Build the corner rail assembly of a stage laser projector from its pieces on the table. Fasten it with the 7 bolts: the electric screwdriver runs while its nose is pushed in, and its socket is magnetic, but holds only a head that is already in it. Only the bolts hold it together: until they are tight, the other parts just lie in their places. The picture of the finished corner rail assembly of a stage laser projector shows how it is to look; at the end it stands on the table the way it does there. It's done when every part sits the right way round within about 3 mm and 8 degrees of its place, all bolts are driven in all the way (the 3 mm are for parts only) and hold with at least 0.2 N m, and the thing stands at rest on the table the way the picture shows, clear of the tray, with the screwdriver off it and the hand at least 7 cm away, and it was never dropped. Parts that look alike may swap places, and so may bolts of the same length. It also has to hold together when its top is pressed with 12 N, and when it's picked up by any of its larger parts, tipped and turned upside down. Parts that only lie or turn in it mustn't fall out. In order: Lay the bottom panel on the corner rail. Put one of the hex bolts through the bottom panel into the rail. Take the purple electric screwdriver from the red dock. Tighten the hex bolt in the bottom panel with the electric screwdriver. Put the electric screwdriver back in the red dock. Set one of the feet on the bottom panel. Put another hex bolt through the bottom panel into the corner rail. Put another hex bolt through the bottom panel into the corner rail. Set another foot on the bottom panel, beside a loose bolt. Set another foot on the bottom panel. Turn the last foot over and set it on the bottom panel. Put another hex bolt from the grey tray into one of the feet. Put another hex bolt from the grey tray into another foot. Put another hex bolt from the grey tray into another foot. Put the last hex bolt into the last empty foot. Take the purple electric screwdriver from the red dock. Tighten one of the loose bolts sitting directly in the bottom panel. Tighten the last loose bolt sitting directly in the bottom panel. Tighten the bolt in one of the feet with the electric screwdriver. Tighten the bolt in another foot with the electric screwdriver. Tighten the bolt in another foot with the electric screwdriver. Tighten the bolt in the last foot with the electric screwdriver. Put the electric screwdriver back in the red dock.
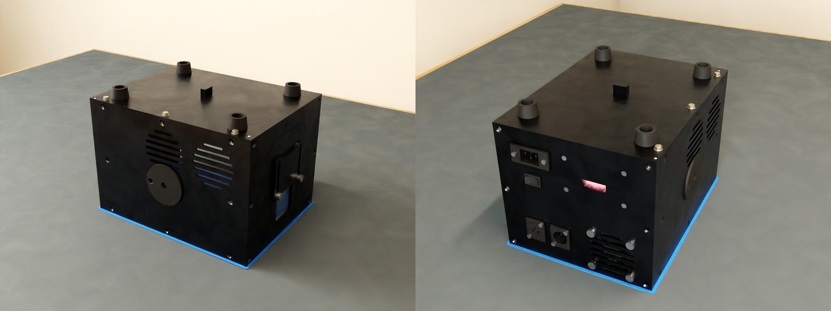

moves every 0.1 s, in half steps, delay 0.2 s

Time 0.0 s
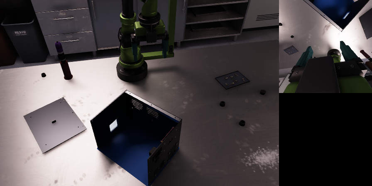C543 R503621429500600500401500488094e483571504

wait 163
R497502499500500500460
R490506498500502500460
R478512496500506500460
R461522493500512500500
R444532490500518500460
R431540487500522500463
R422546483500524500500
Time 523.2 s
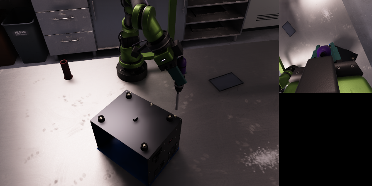C543 R527617392550586493486499401034e489582472

R497512490
R501510497
R500508500
R500506500
R500506500
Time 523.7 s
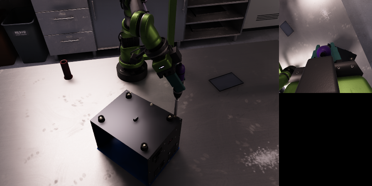C543 R526620389550586493486500401034e489584469

R500504500
R500506500
R500508500
R499510498
R499510498
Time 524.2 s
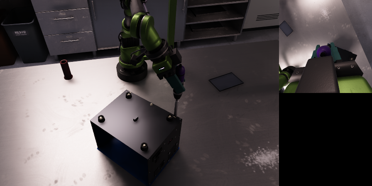C543 R526621389550586492486499401034e489583470

R500510500
R500510500
hold
R500508500
hold
R500508500
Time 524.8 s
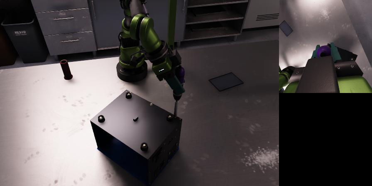C543 R526622389550586493486499401034e489583470

hold
R500510500
hold
hold
hold
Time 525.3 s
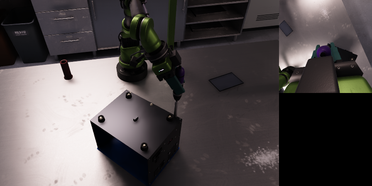C543 R526623389550586492486499401034e489583470

R500510500
hold
hold
R500510500
hold
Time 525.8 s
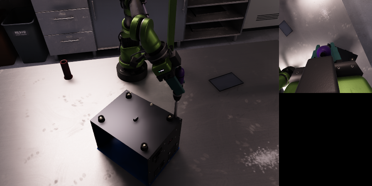C543 R526623389550586492486499401034e489583470

hold
hold
R500510500
hold
hold
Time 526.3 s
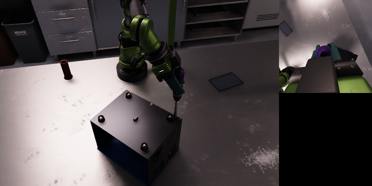C543 R526623389550586492487499401034e489583470

hold
hold
hold
hold
R500508500
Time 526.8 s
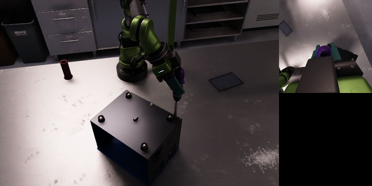C543 R526623389550586492487499401034e489583470

hold
hold
hold
hold
hold
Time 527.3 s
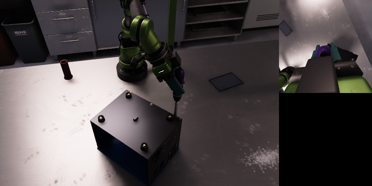C543 R526624389550586492487499401034e489583470

hold
hold
hold
hold
hold
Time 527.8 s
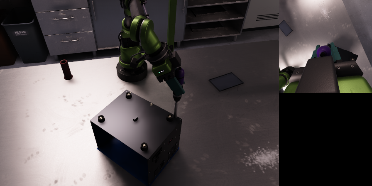C543 R526624389550586492486499401034e489583470

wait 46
R500504500
R500500500
R500494500
R500486500
R500470500
R496456497
R486446485
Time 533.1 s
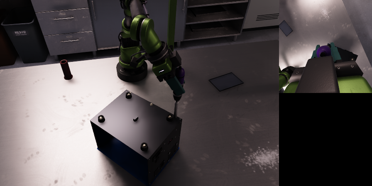C543 R526622389550586493486499401034e489583470

R478448473
R470484462
R469516460500502500500
R481526476
R496520493
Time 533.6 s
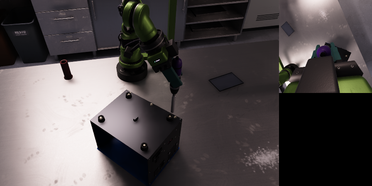C543 R521612384550587493486500401034e487591460

hold
hold
hold
hold
hold
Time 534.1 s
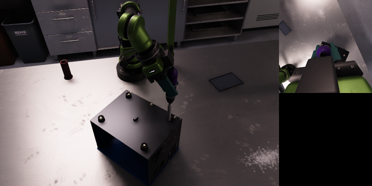C543 R519616381550587492486500401034e486592458

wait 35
R499500503
R501502506
R504502513
R505502520
R508504525
R508506525
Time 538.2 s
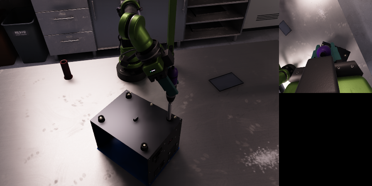C543 R520617383550586492486500401034e487590461

R504508518
R500508509
R500506504
R500506500
R502504499
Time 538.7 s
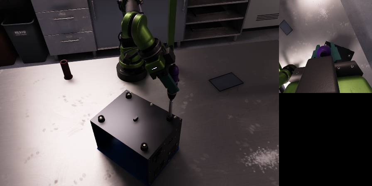C543 R521619387550587492486500401034e487585467

R502504499502500499500
R500506500
hold
R503508501
R503508501
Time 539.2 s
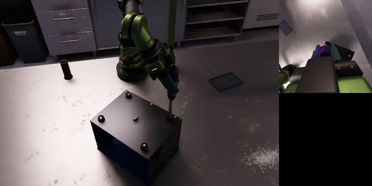C543 R521620387550586492486500401034e487585468

R503508501
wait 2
R500504500
hold
R500504500
hold
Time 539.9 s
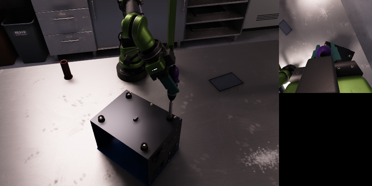C543 R521620387550587492486499401034e487585468

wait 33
R500502500
R501500502
R503498501
R503494501
R502488499
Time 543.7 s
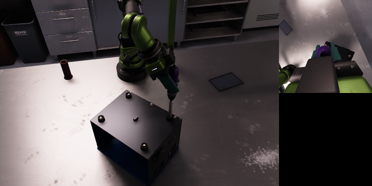C543 R521620387550586492486500401034e487585468

R500482500
R499478498
R497480495
R494486487
R492492479499500498500
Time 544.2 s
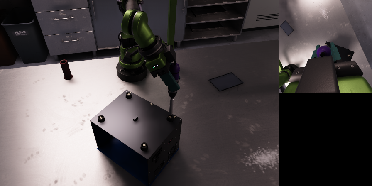C543 R521617387550586493486500401034e487586466

R492498475
R492502475499500498500
R493504481
R496506491
R498508496
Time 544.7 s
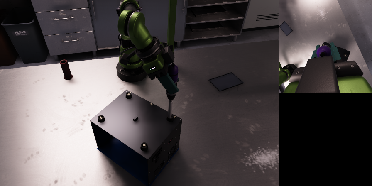C543 R519615382551586493486500401034e486591459

hold
hold
hold
hold
hold
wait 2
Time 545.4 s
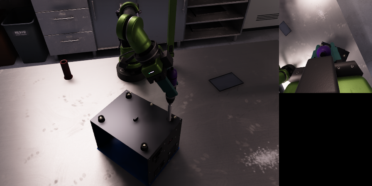C543 R519617380551586493486500401034e486592458

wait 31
R502500504
R505500506
R510500515
R512502523
R517502530
R521504534
R517508530
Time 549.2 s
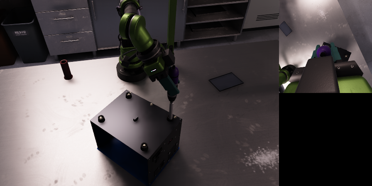C543 R521617383551586492486500401034e486588463

R511512521
R506514513
R499514503
R495508498
hold
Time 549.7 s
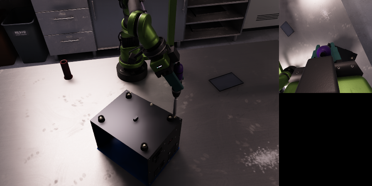C543 R525620390551586493486500401034e487583471

R497498499
R499496498
R499494498
R500494500
R500494500
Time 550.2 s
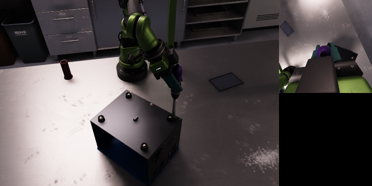C543 R524621390551586493486500401034e487583470

R501494502
R503492501
R503486501
R498486492
R493490481
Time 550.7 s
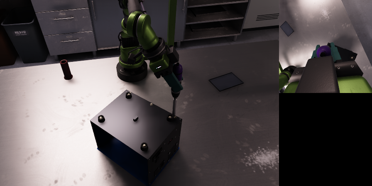C543 R524620390551586493486500401034e487583470

R490494476
R489494474
R490494476
R492496479501500502500
R495496485
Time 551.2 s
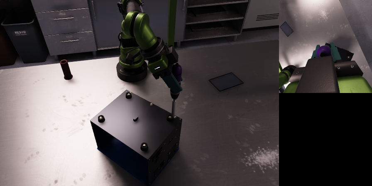C543 R523617385551586493486500401034e487587464

R496498491
hold
hold
hold
hold
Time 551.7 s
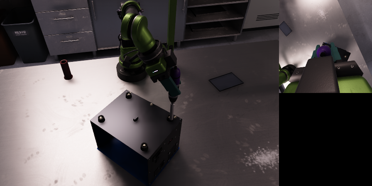C543 R521617381550586493486500401034e487591459

R500498500
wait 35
R500500504
R498500510
R499502516
R498506523
R500508522
R500508513
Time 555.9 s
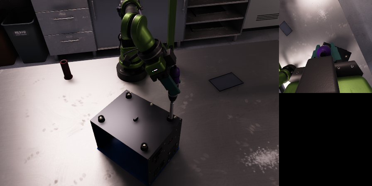C543 R521617383550586493486500401034e487589462

R500508504
R501506502
hold
R500502500
R498504501
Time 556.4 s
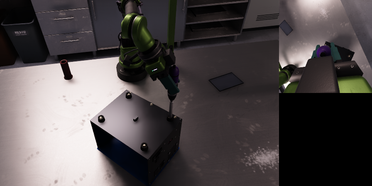C543 R521620386550586493486500401034e486585466

R498504501500500500500
R498506501
R500508500
R500510500
R500508500
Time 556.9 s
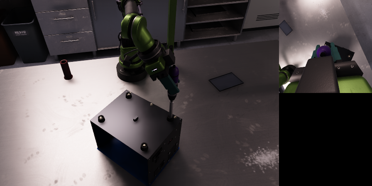C543 R521620387550586492486500401034e486585467

hold
R498504501
R499502503
hold
hold
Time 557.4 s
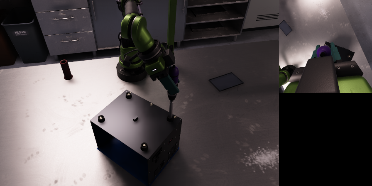C543 R521620387551586492486499401034e486585468

hold
R500504500
hold
hold
hold
hold
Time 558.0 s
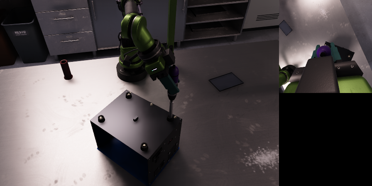C543 R521620387550586492486499401034e486585468

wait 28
R500502500
R500498500
R498496501
R498492501
R500484500
R500478500
R500478496
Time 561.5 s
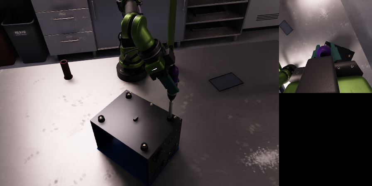C543 R521619387550586493486500401034e486585467

R500482491
R496488484
R493494477
R492500475
R493504477
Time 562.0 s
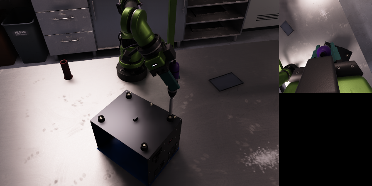C543 R521615385550586493486500401034e486588463

R495508485
R497508495
R500504500
R501500502498500501500
hold
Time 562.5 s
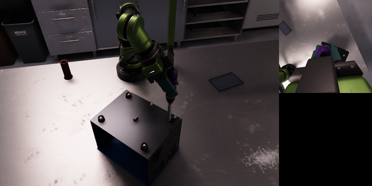C543 R519616380550586493486500401034e486593457

R500500500
hold
hold
hold
hold
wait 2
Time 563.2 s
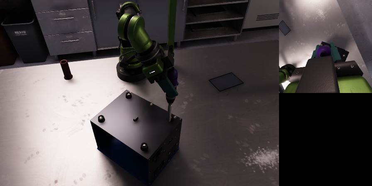C543 R519617380550586492486499401034e486592458

hold
hold
hold
R500498500
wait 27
R500498504
R501500511
R506502517
R509504522
R509504527
R506506526
